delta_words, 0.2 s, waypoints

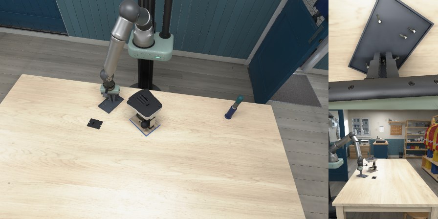R -252 1013 763, 0 100 -1, -100 0 0, 10. Base. Camera 1788, 8 82 57, 100 -9 0

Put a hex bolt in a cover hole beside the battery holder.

R down 1 open 1
